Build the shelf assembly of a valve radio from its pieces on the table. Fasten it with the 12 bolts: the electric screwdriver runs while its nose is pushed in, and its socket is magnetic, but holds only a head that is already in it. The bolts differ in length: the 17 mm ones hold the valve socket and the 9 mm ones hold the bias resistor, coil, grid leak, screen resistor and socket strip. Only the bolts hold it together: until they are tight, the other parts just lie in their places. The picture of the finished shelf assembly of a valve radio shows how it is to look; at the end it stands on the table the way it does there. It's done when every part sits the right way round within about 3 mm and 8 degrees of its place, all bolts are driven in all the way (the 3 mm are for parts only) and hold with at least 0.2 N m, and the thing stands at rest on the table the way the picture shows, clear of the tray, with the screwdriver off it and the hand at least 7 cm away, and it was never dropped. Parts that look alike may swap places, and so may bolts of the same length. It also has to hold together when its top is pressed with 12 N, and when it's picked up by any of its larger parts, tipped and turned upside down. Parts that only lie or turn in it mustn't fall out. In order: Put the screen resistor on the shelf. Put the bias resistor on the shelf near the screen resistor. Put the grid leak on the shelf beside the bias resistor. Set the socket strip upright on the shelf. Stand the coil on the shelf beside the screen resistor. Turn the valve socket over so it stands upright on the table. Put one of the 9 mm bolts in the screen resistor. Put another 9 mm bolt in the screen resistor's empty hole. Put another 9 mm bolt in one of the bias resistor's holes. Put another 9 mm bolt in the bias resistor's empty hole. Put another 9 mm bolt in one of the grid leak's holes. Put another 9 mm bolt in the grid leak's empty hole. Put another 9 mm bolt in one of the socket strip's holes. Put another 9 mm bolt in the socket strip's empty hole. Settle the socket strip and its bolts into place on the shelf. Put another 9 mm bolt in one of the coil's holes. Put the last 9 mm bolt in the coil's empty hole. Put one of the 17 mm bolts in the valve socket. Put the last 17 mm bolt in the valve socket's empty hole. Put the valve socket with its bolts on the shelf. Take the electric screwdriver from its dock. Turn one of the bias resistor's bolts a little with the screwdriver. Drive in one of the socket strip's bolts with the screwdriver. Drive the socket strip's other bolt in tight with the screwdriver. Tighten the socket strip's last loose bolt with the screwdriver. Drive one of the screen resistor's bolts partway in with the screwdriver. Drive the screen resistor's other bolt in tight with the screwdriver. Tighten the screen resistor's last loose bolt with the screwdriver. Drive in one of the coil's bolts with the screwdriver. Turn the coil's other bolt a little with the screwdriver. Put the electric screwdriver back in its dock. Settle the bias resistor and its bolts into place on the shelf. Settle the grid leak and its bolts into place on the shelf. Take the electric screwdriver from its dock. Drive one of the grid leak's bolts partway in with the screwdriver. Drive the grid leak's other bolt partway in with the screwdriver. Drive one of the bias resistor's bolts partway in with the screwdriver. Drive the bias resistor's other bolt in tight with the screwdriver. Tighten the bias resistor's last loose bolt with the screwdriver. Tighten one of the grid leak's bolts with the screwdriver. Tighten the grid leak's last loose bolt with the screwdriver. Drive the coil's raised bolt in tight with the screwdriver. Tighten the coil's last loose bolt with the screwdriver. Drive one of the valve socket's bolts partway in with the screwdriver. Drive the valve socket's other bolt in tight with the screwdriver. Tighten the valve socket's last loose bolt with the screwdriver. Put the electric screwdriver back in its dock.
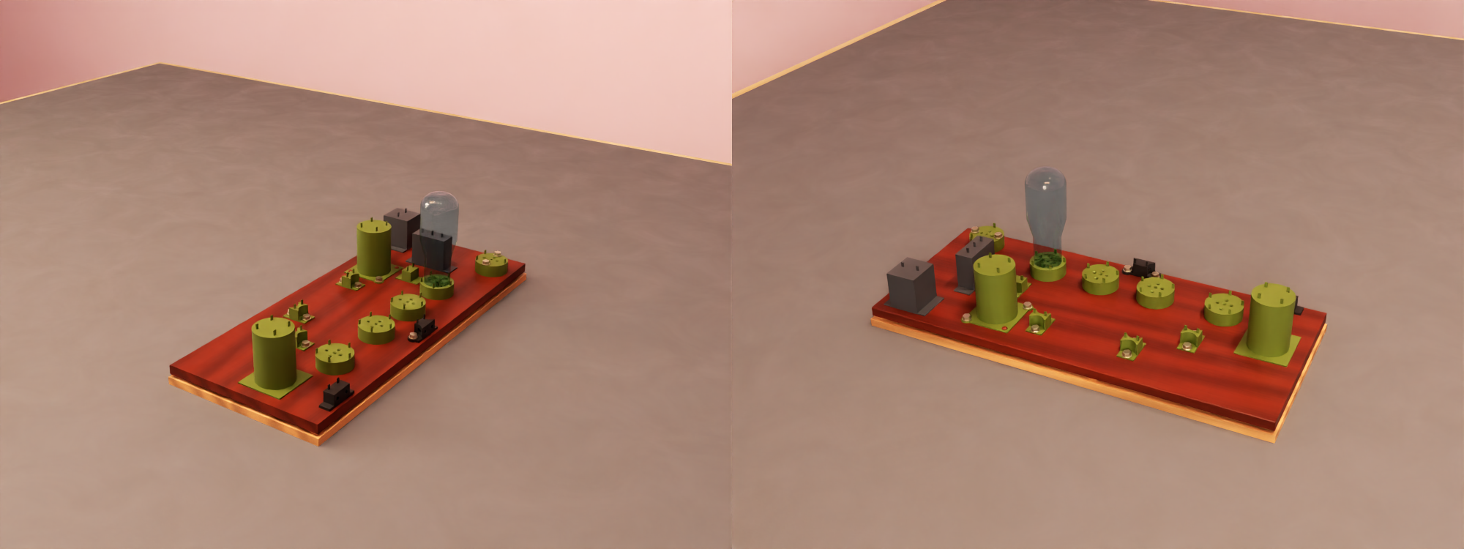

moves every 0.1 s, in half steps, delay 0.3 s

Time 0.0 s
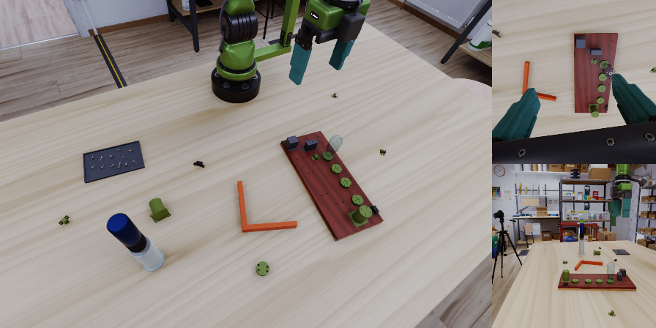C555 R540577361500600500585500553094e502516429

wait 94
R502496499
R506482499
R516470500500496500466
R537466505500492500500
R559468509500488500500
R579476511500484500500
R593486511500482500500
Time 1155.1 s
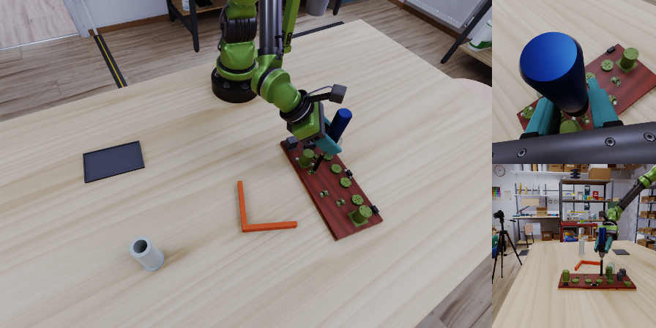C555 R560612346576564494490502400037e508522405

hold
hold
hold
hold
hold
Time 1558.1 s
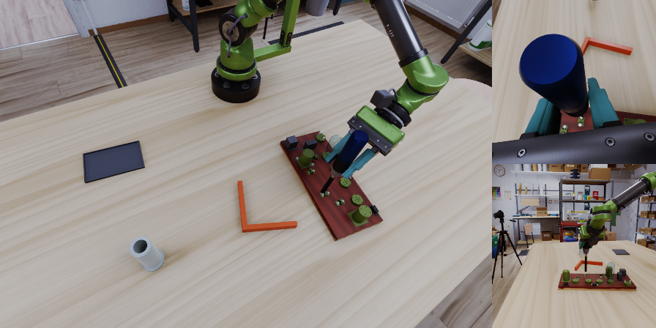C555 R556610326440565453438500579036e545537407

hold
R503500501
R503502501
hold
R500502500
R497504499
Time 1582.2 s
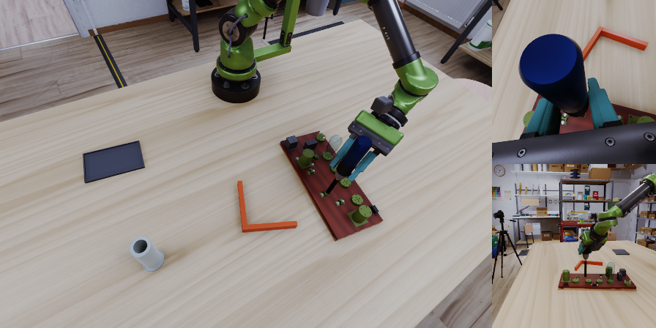C555 R560615327448565445428500569036e546537408

hold
hold
hold
hold
hold
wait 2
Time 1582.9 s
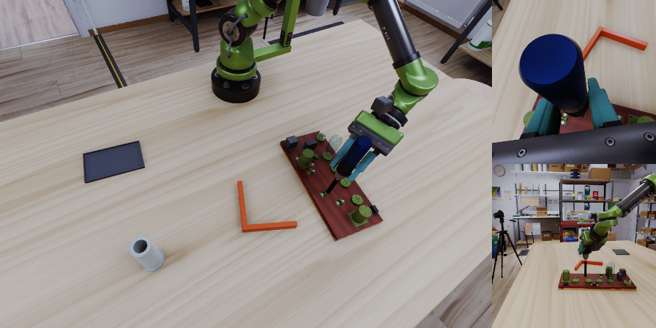C555 R560615327448565445428500569036e546537408

R498500501
R498488501
R497474499
R495460498
R486458499
R474470498
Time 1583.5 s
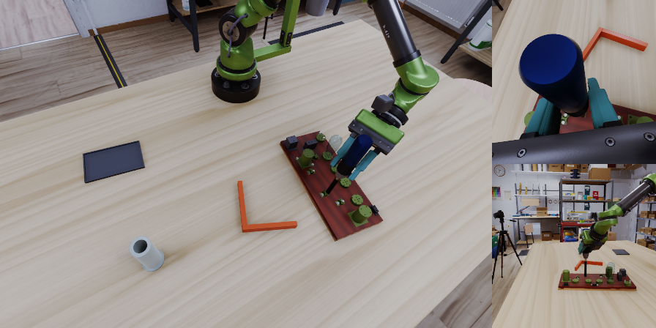C555 R560614327448566445428500569036e545536408

R471484497
R476498497
R486504499
R493506499
hold
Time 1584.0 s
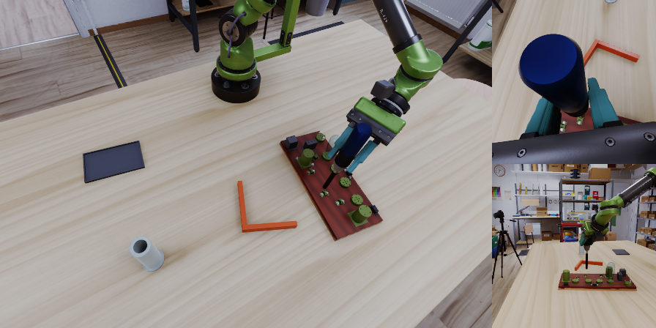C555 R555606327448566446428500569036e540532410

R500502500
hold
hold
hold
hold
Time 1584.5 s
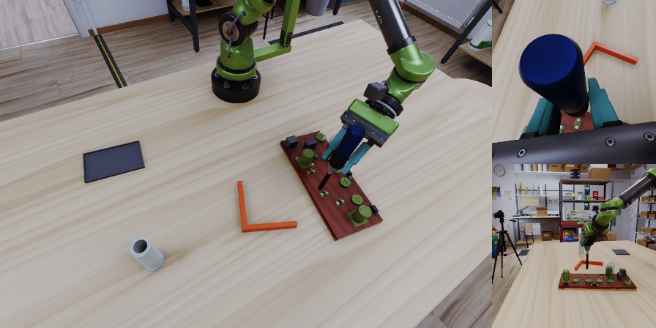C555 R553607327448566446428500569036e540531410

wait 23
R504502500
R510508497
R514512497
R514516497
R508516498
R504514498
R502510499
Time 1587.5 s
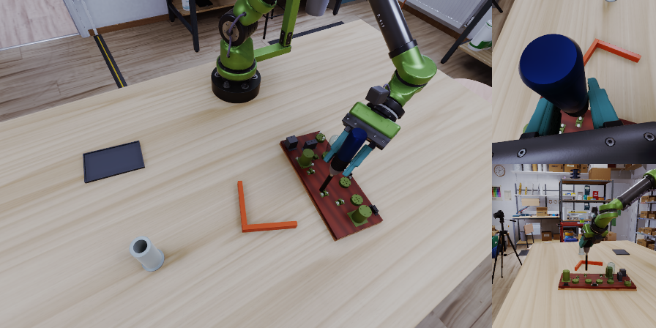C555 R555609326448566446428500569036e541533409

R503508501
R503506501
hold
R500504500
hold
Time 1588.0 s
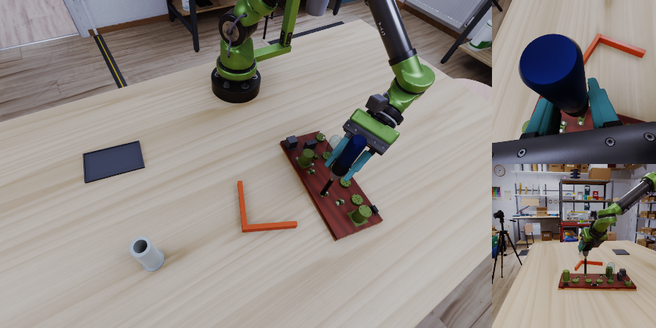C555 R556613326448566446428500569036e543535408

hold
hold
R500504500
hold
hold
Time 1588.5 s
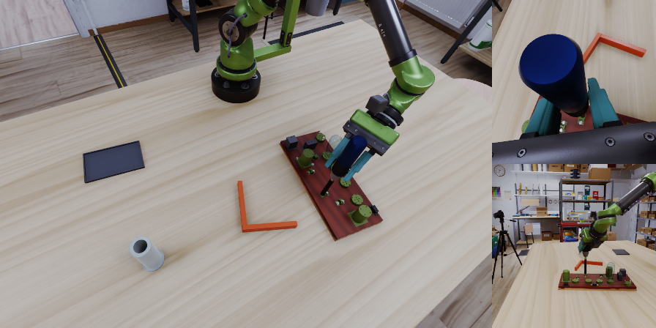C555 R557613326448565446428500569036e543535408

hold
hold
R500502500
R500500500
hold
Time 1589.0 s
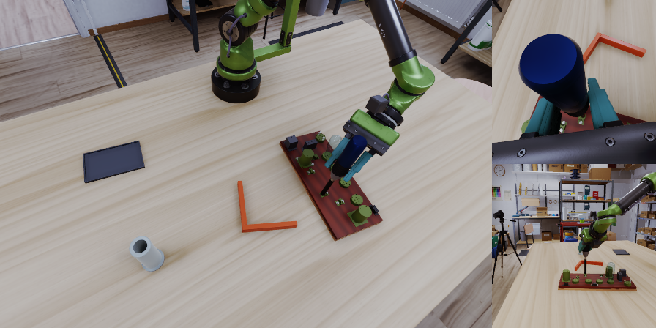C555 R557613326447565446428500569036e544535408

R500500500
hold
hold
hold
R501500502
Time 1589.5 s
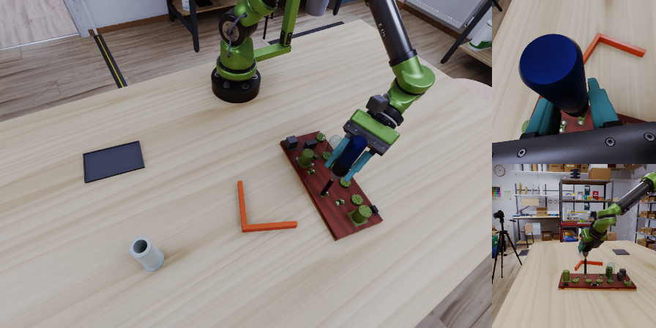C555 R557613326447565446428500569036e543535408

hold
R499500503
R498500501
R497500499
hold
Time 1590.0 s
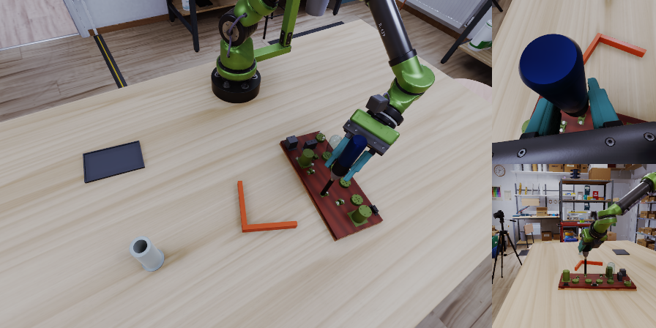C555 R557613326447565445428500569036e544535408

R499500498500500500500
hold
R500502500
R500504500
hold
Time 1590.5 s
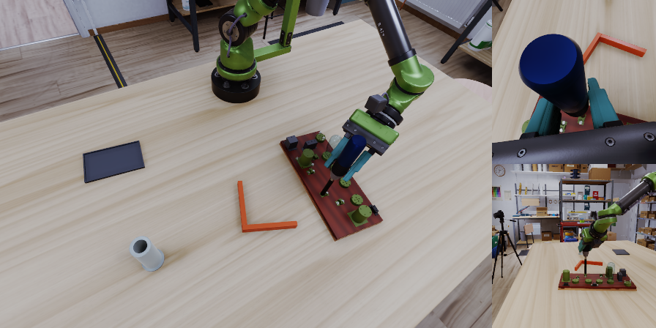C555 R556613326448566445428500569036e543535408

R500504500
hold
hold
R500504500
Re496500493
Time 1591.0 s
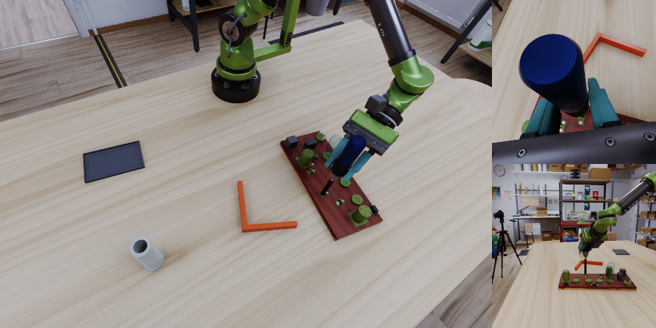C555 R557613326448566445428500569036e543535408

hold
R500506500
R500508500
R500508500
R500508500
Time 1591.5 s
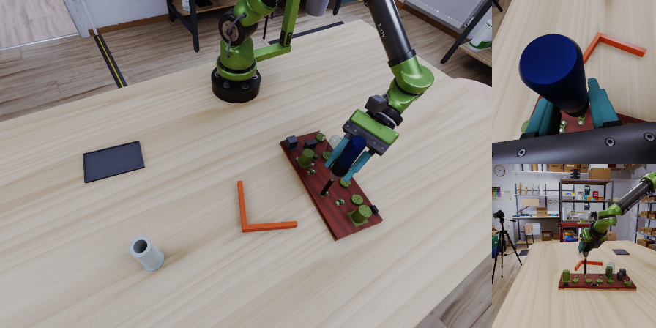C555 R557613326448566445428500569036e543535407

R500508500
hold
hold
R500506500
hold
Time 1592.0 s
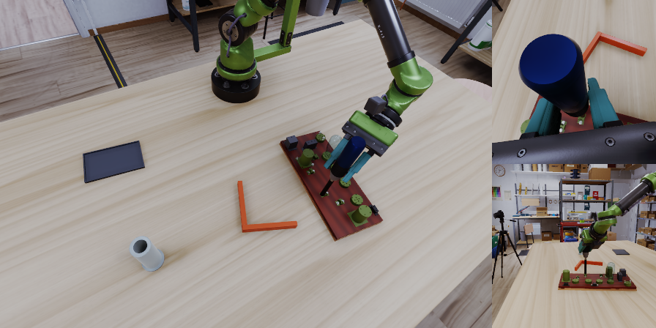C555 R557614326448566445428500569036e543535407

hold
R500508500
hold
hold
hold
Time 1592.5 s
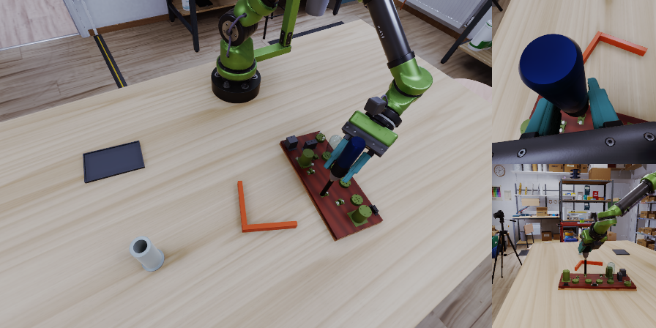C555 R557614326448565445428500569036e543535407

hold
hold
hold
hold
R500508500
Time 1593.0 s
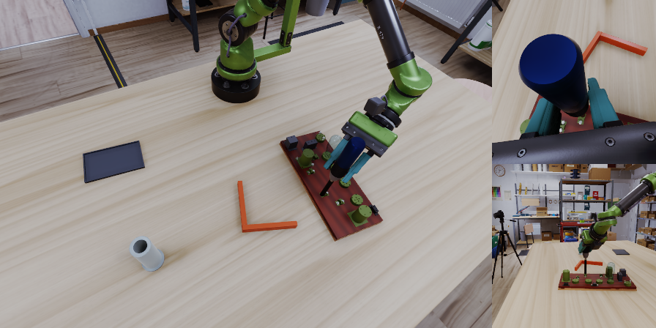C555 R557614326448565445428500569036e543535407

hold
hold
hold
hold
hold
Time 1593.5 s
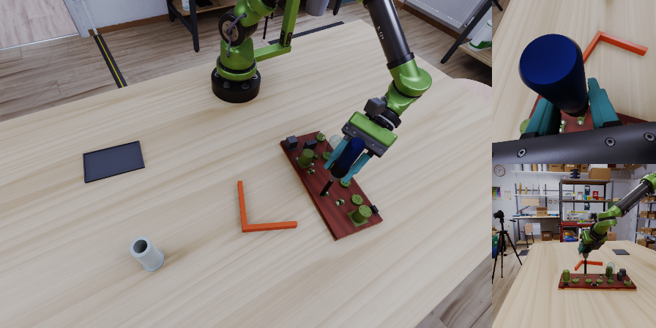C555 R557614326448565445427500569036e543535407

hold
hold
hold
hold
hold
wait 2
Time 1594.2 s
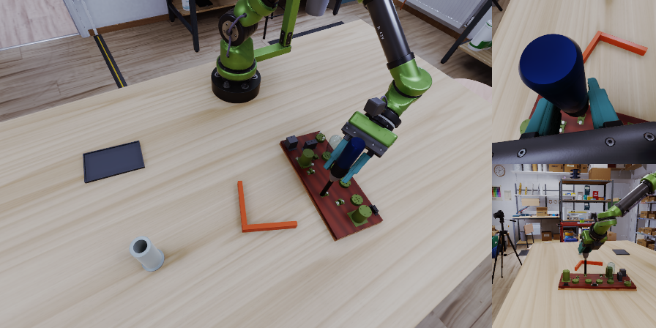C555 R557614326448565445428500569036e543535407

hold
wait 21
R500502500
R500490500
R500476500
R504462498
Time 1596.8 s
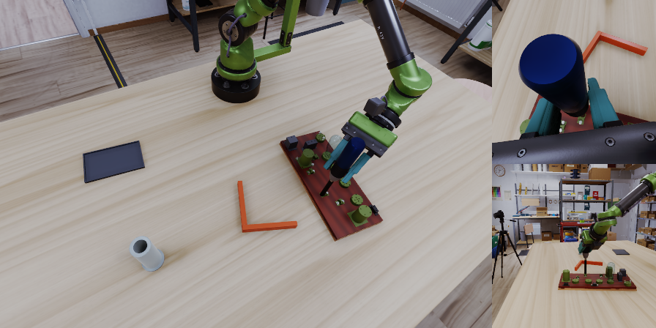C555 R557614326448565445428500569036e543535407

R511456492
R521468484
R525482479
R523494480
R517504486
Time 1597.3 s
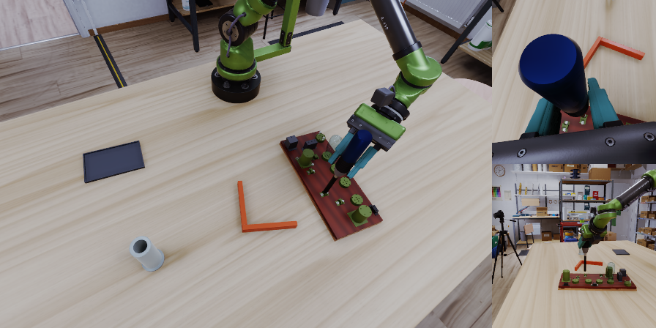C555 R558608325448566445428500569036e542534408

R511508494
R504506500
hold
R500500500
hold
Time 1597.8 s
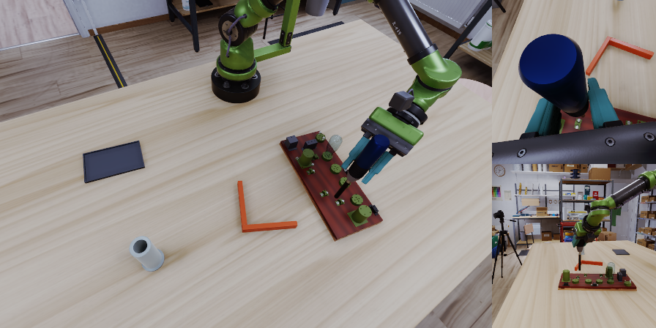C555 R563607321448566446428500569036e545537405

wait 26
R506502499
R511508499
R512512498
R514514497
R510516497
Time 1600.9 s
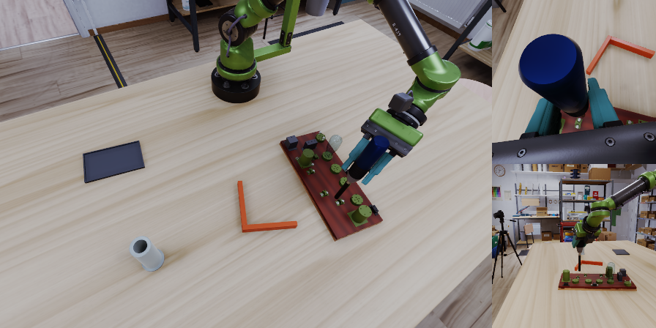C555 R563607321448566445428500569036e545538405

R504516500
R503512501
R503508501
R502504499
R500502500
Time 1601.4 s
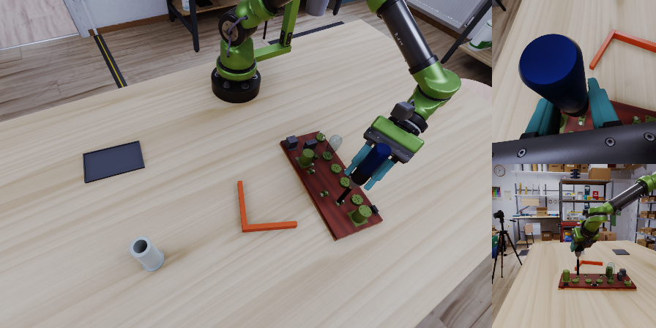C555 R566612320448565445428500569036e548541403

R500504500
R500506500
hold
hold
hold
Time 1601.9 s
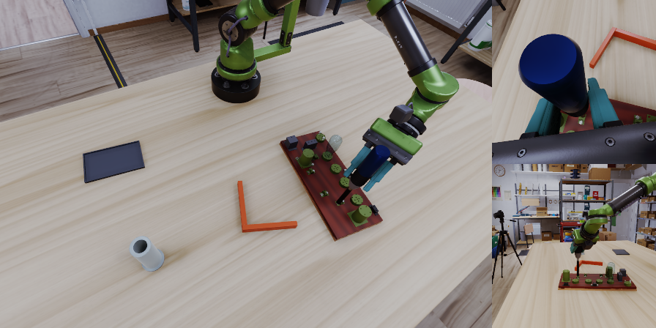C555 R566613320448565445428500569036e548541403

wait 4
R500502500
R500500500
hold
R500500500
R502500499
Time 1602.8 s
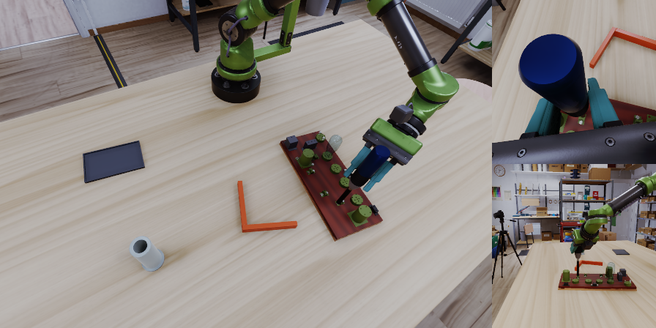C555 R566613320448565445428500569036e548542403

hold
hold
R501500502
hold
R499500503
R498500501
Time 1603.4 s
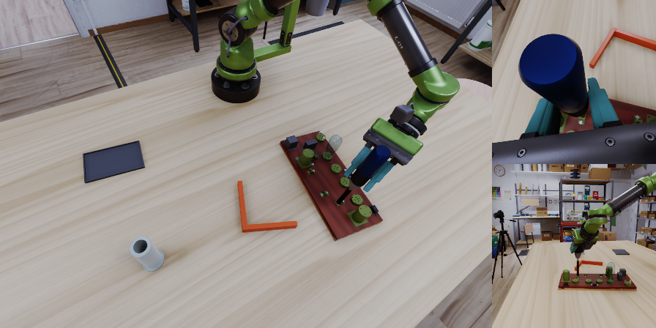C555 R566613320447565446428500569036e548542403

R497500499
R498502496
hold
R502500499
hold
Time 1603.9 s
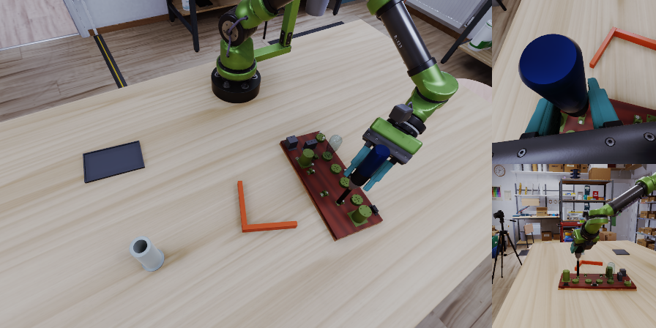C555 R566613320448565445428500569036e548541403

R501504502
hold
R500504500
hold
R500504500
